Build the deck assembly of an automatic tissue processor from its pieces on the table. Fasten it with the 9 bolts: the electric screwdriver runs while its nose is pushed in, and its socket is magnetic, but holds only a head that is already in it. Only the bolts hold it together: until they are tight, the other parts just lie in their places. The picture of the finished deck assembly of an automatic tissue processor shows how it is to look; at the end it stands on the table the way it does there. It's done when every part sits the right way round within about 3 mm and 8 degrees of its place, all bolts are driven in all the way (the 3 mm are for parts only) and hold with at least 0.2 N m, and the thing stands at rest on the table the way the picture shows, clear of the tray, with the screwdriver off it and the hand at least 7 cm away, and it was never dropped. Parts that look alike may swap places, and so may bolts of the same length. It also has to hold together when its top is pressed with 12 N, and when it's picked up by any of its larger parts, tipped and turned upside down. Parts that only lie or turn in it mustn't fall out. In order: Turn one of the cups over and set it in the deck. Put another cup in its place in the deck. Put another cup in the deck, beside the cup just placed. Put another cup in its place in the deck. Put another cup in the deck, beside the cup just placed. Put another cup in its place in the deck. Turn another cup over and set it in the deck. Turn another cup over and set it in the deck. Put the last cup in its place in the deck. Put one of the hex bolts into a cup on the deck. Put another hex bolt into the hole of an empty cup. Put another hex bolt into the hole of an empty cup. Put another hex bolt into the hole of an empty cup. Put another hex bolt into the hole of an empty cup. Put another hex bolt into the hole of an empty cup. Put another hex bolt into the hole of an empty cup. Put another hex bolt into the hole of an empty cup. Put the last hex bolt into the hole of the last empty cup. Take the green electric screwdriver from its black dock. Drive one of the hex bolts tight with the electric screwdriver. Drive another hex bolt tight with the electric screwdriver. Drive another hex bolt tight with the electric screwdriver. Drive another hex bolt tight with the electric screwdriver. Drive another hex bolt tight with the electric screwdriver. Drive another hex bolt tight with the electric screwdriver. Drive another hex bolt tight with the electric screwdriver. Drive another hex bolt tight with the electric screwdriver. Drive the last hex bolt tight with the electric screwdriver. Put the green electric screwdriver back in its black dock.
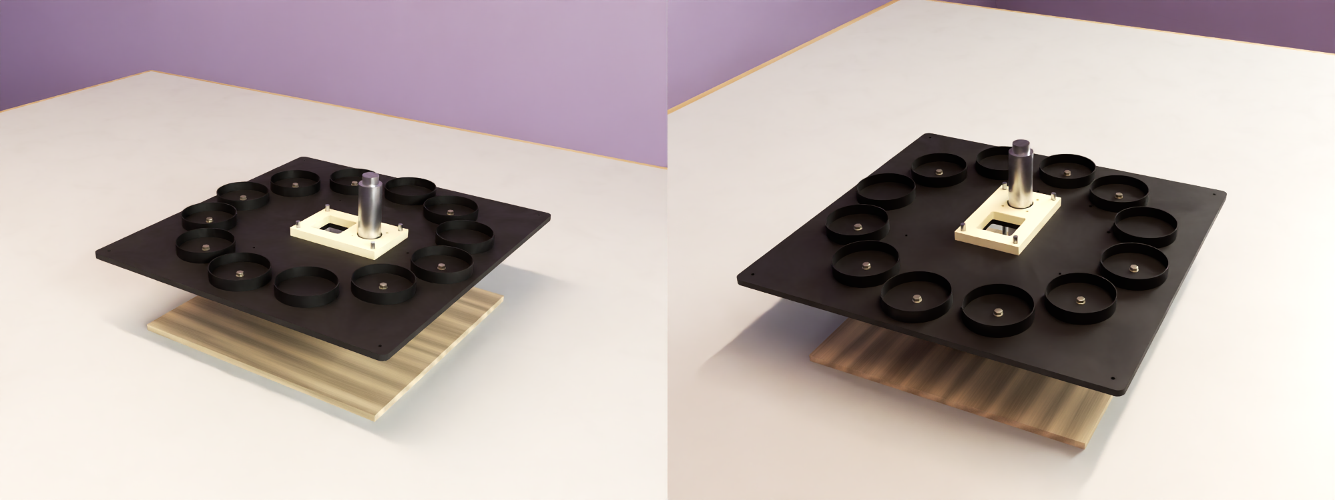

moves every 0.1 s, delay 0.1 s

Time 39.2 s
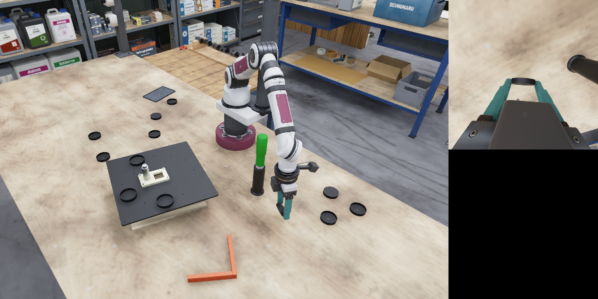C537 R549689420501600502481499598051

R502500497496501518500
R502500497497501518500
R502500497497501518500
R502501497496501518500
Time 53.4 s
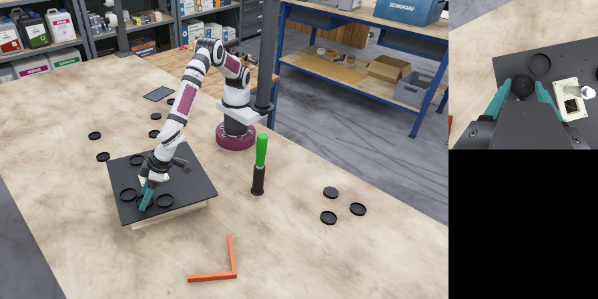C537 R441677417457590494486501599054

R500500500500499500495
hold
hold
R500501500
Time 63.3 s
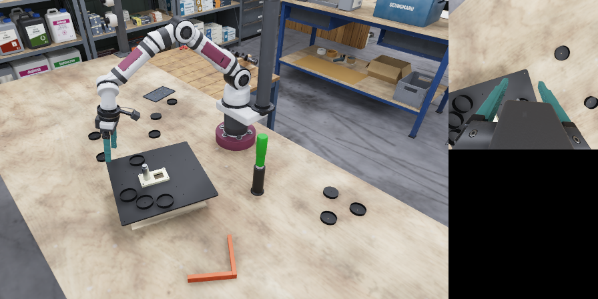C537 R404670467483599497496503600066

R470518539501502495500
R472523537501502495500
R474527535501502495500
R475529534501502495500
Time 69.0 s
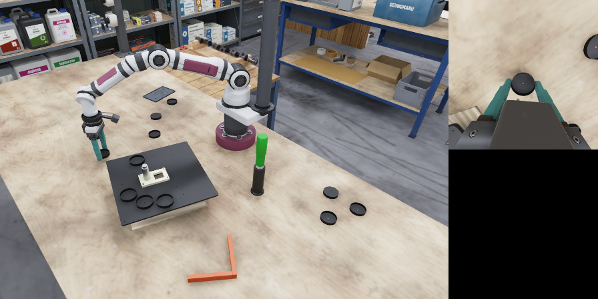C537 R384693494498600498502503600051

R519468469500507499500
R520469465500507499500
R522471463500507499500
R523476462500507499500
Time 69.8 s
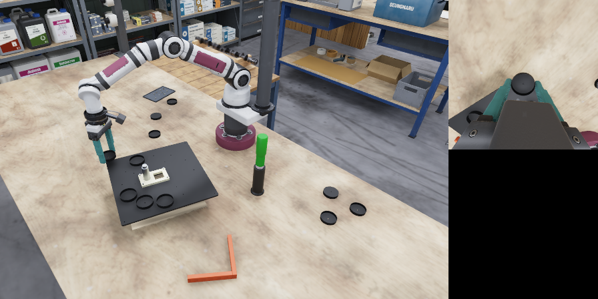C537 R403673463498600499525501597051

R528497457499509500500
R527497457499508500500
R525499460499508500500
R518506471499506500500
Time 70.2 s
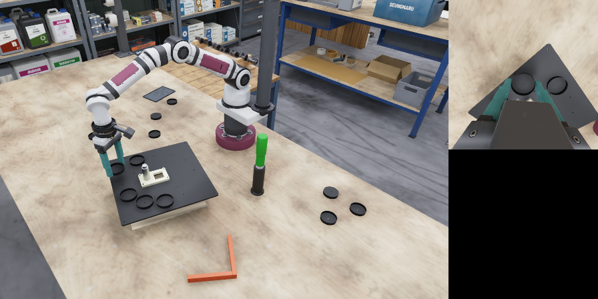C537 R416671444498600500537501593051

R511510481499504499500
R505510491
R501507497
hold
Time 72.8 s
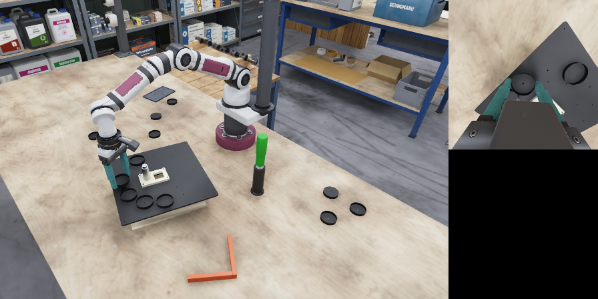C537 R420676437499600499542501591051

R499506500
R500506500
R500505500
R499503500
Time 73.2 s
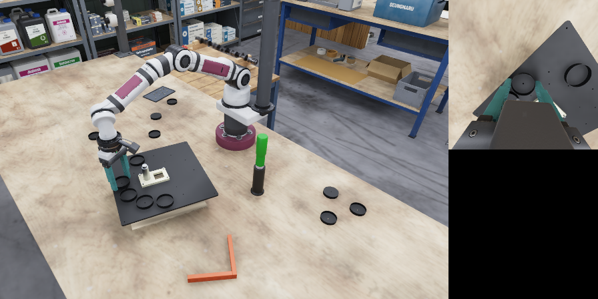C537 R420678438499600499542501591051

R499502500
R500501500500500501514
R501500500500500500508
hold
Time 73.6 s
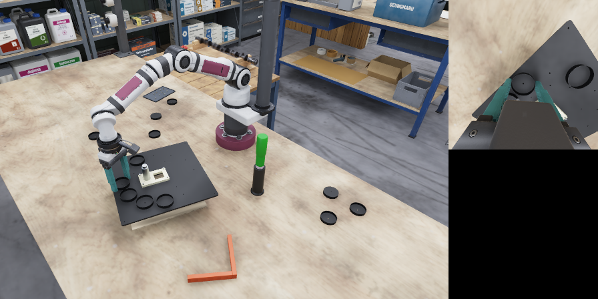C537 R419679438498600499542502591051

R500500500500500500500
hold
hold
hold
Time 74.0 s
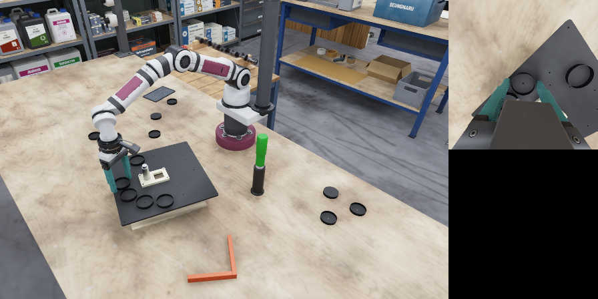C537 R420679438498600499542502591059

R500501500
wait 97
R500499500
R499495501
R499489502500500500507
R496485507500501501500
R491483515501502501500
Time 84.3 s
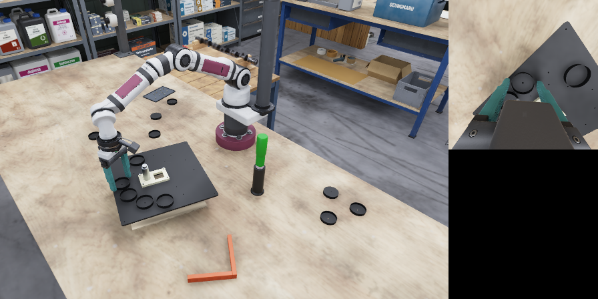C537 R419677438498600499542502591059

R484488526502503501500
R477495536502504502500
R474500542502504503500
R474503545503505503500
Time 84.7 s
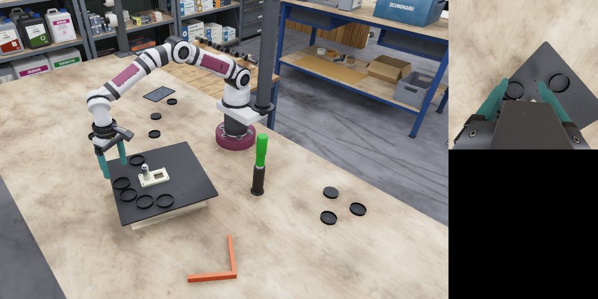C537 R412672449496600500546502589066

R473506546503505503500
R473508546503505503500
R474510545503505503500
R473510545503504504500
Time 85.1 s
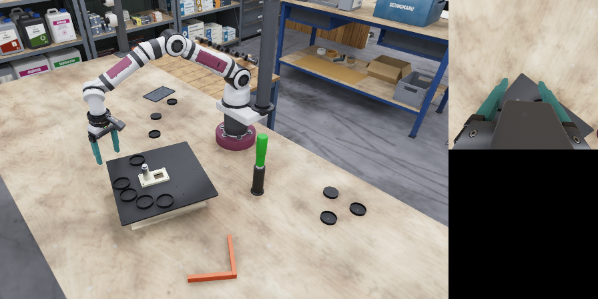C537 R401674468492600504552501585066

R473511546503504504500
R474511545503505503500
R475511545503505503500
R474510545503505504500
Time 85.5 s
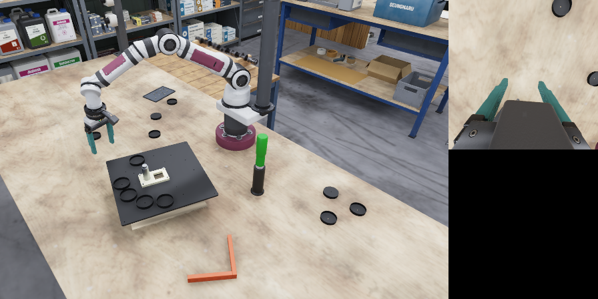C537 R389679487488599508558500582066

R474510544502505504500
R474510543502505504500
R473511543503505504500
R472511542503504504500
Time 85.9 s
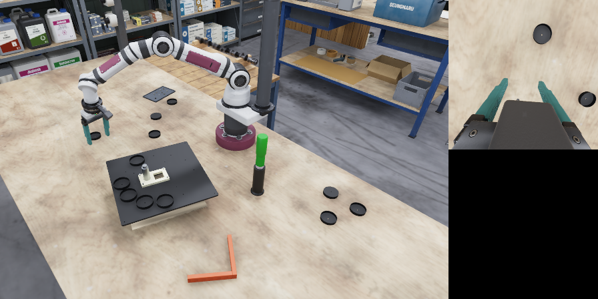C537 R378683507484598511564501577066

R472511542503504503500
R473511542503505503500
R478513537502504504500
R483514529502503503500
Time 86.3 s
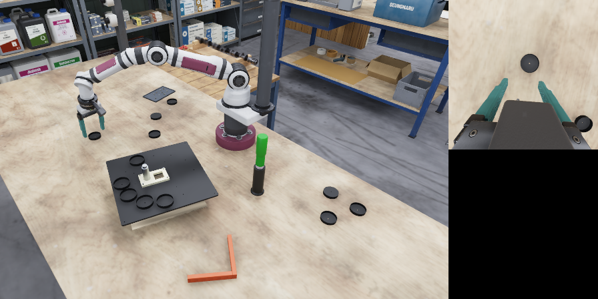C537 R366688525482597516569501573066

R490511517
R495508507
R498505502
R499502500
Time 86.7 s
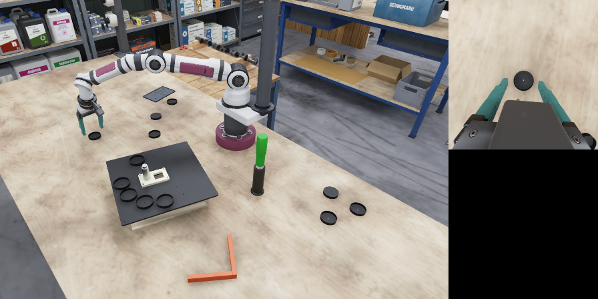C537 R362692533480596518571501571066

R499501500500500501500
R500500500
hold
hold
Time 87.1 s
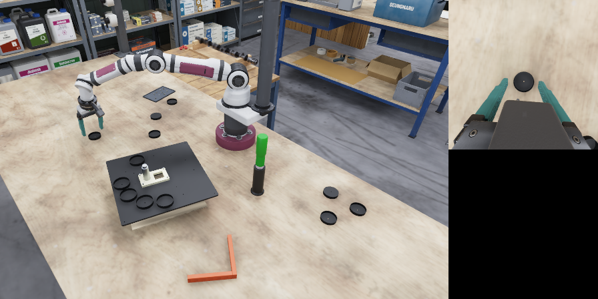C537 R361693533479596518571502571066

hold
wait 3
R500501500500500500495
R500504500
R500507500
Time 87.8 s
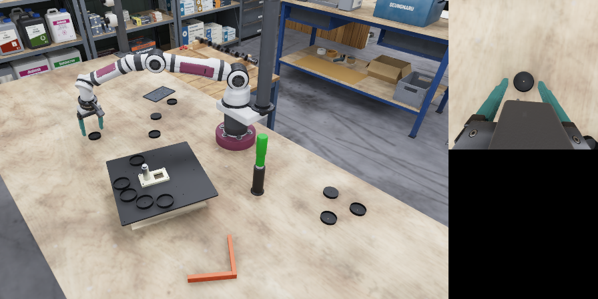C537 R361693533479596518571502571065

R500511501
R500513501
R500512501
R500507500501500500495
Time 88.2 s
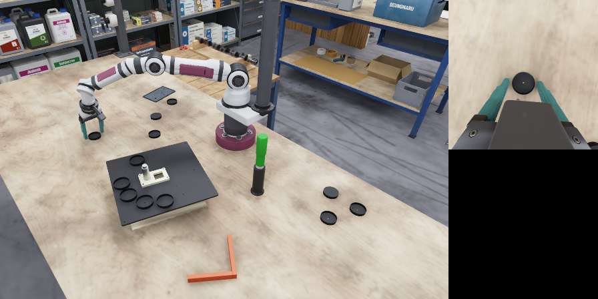C537 R361698533479596518571502571061

R500503500
R500501500500500500495
hold
R500500500500500500495
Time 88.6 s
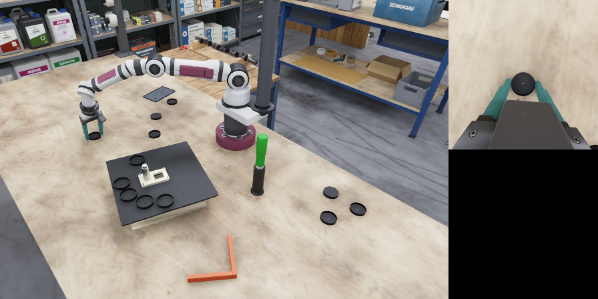C537 R361699534479596519571501571052

hold
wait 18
R500499500
R500496500
R501491499
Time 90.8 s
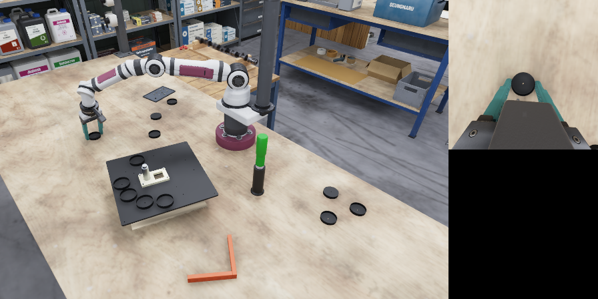C537 R361699533479596519571501571051

R504487495500502500500
R509484487500504499500
R515484477500506499500
R522484468500509499500
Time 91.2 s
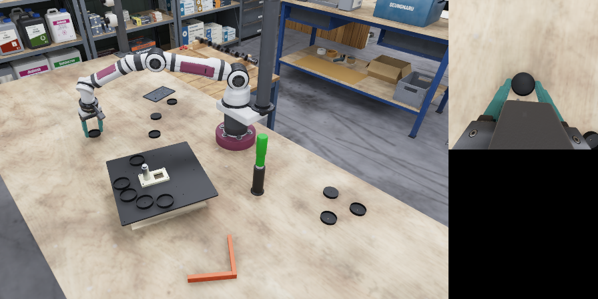C537 R364693530480596520573501568051

R527484463500511499500
R529484459499512499500
R529485457499512499500
R529485457500512499500
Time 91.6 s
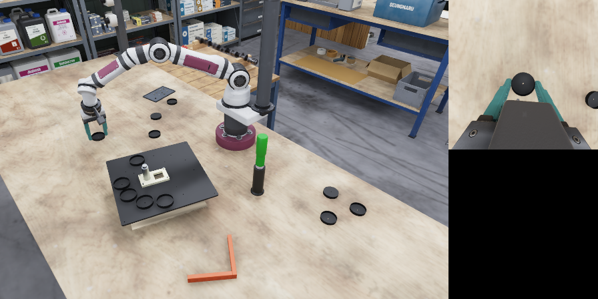C537 R375686513483596522584502555051

R529484457500512499500
R529484456499511499500
R529486457499511499500
R529486457500512499500
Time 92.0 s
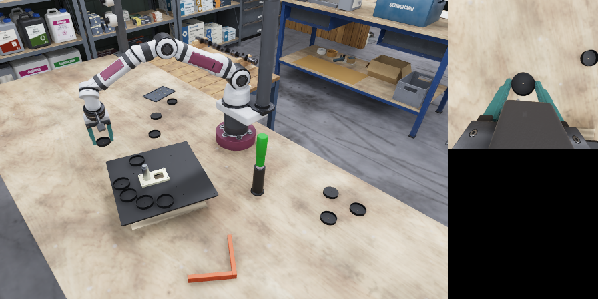C537 R386680497487596525591502542051

R528485457500512499500
R529485458499512499500
R530487458499512499500
R531489457499512499500
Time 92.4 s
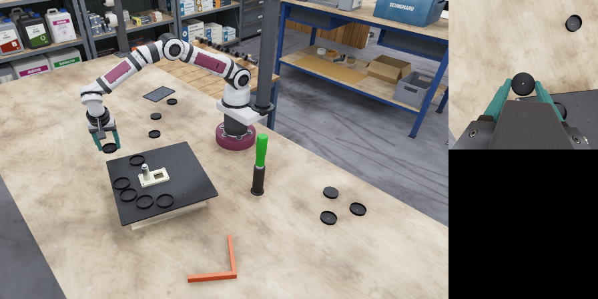C537 R401673477492596527597501523051

R532493457500512499500
R531497458500512500500
R527503463499511500500
R520508473499508499500
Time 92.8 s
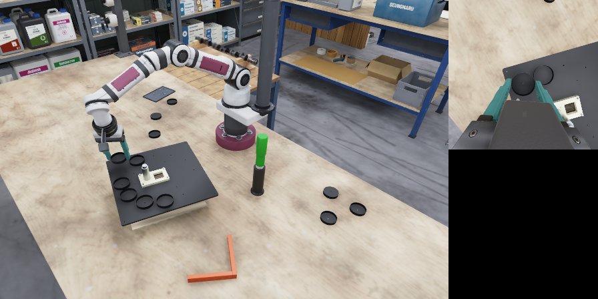C537 R414671459497596528600501506051

R512510483499504499500
R505509492499502500500
R501506497
R500503500
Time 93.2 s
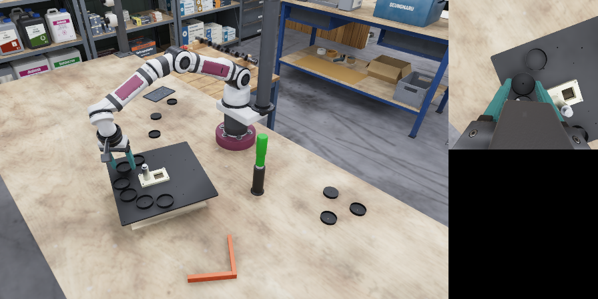C537 R419674453499596527600501500051

hold
hold
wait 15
R500501500
R500503500
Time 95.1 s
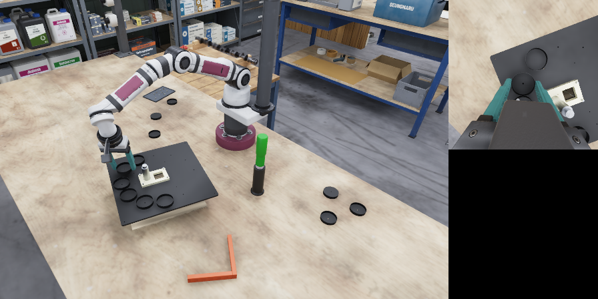C537 R419675453499596527600501500051

R500505501
R500506501
R500506501
R500505500
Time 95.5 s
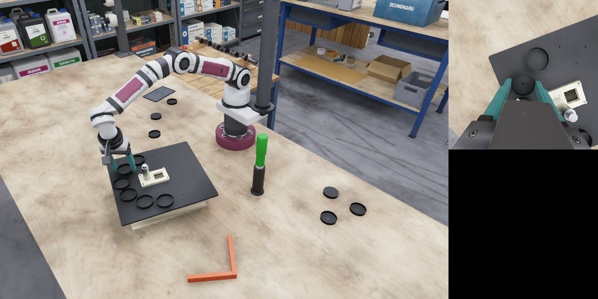C537 R419677454499596527600501500051

R500503500
hold
R500500500500500500515
R500500500500500500508
hold
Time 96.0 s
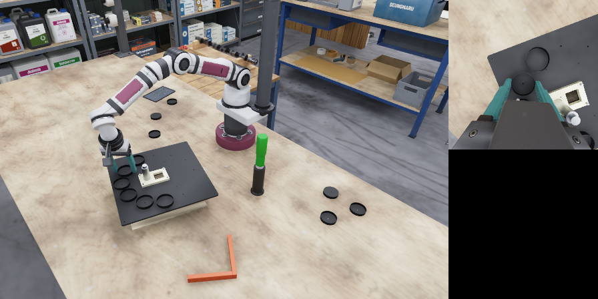C537 R419678454499596527600501500051

hold
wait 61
R500499500
R500497500
R500493500
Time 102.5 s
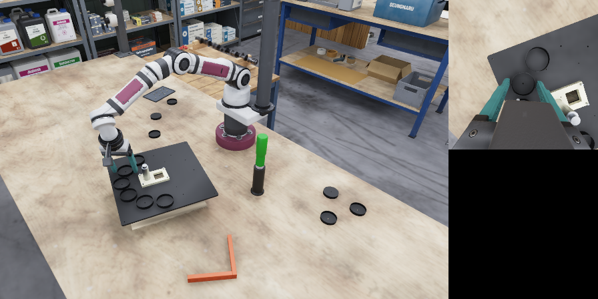C537 R419678454499596527600501500059

R501488499500500500507
R505479496500499500500
R510469492500497500500
R516465489500496500500
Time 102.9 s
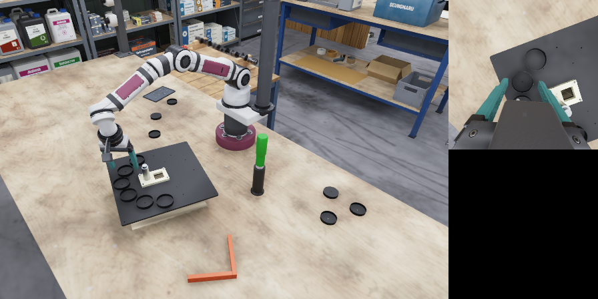C537 R420672453499596527600501500066

R523465486499495500500
R531474483499493499500
R539486479498491499500
R544498476498490500500
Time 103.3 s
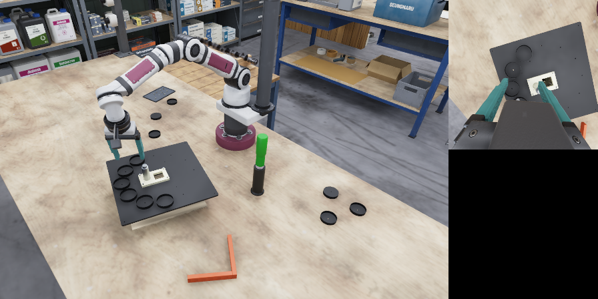C537 R429658447496597525600501509066

R547505476498489499500
R548509477498489499500
R549511478498490499500
R550512480498491498500
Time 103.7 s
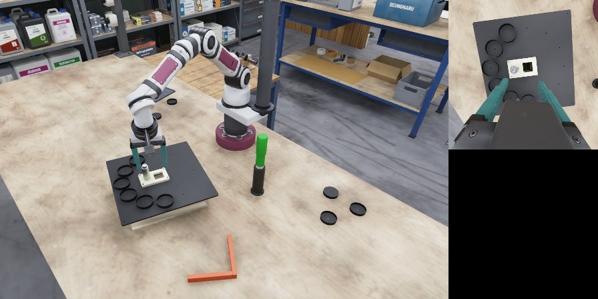C537 R449659437492597522597502525066

R550512481498491498500
R550512483497490498500
R551511484497490498500
R551511485498490498500
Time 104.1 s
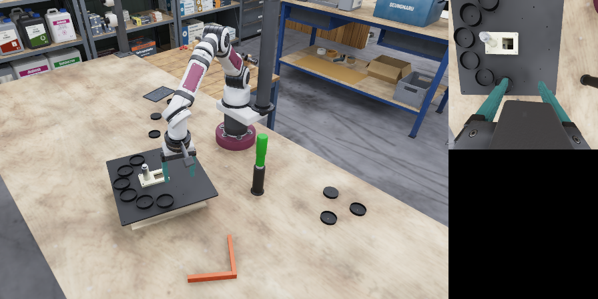C537 R471664429490598518592502538066

R550513486498491498500
R550514488497491498500
R552513490497490498500
R553512490498490498500
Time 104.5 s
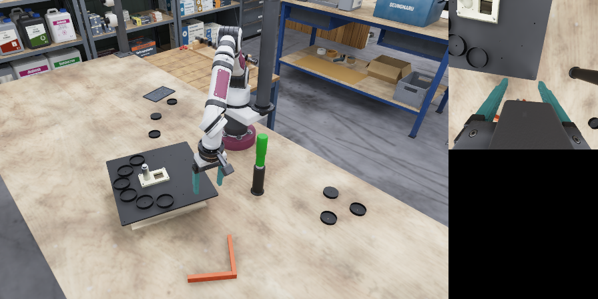C537 R492669423489599513586502551066

R554512490498491498500
R553513492498491497500
R551513494498491497500
R551512496498491497500
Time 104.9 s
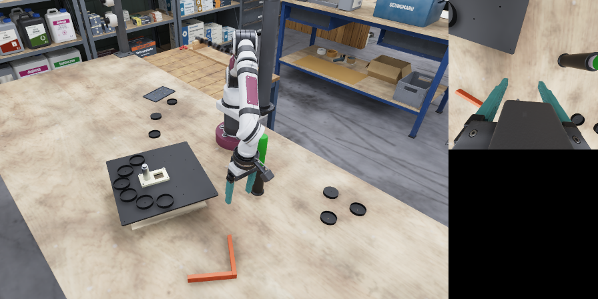C537 R515674420489599509578503563066

R551511496498491497500
R552512497498491497500
R553513499498491497500
R552512499498491497500
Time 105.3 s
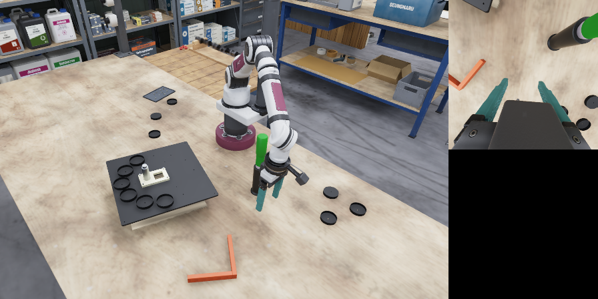C537 R537679418491599506568502573066

R552512499499490497500
R552513501499490497500
R552513503498491497500
R552513504498491497500
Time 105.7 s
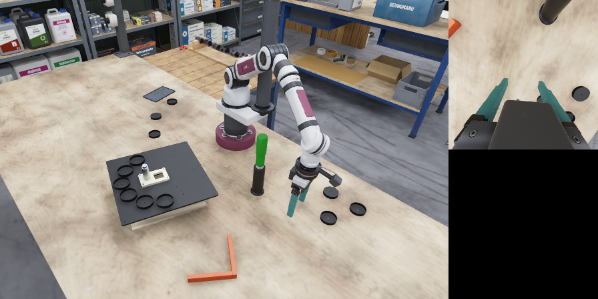C537 R560684419493600503557502582066

R552513505499491497500
R544515505499492497500
R533516504499494497500
R520513503
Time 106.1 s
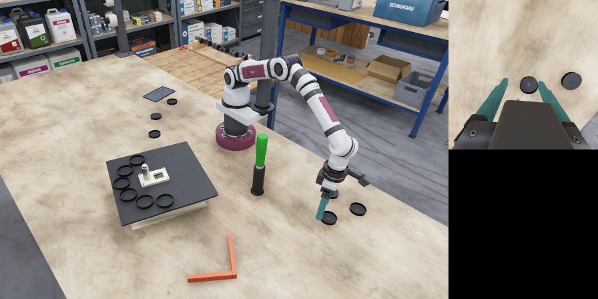C537 R581690421495600501546502589066

R509509502
hold
hold
hold
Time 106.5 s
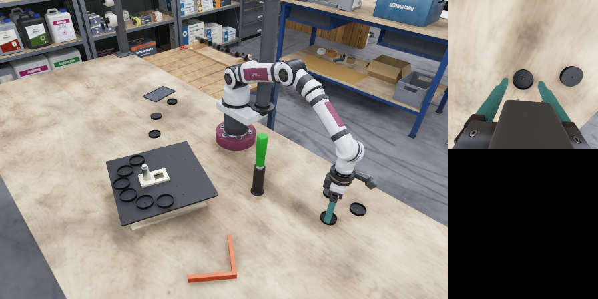C537 R586694422497600500544501590066

hold
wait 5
R500502500500499500495
R500504500
R500507500
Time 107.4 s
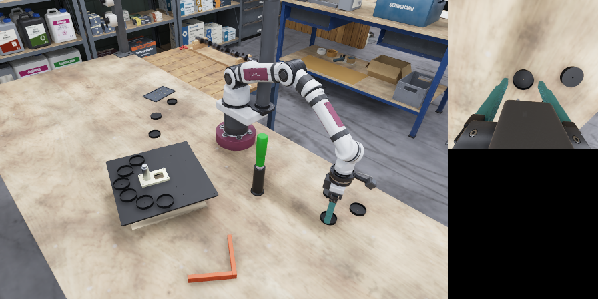C537 R586694422497600500543501590066

R500512500
R500514500
R501511499
R501507499500500499495
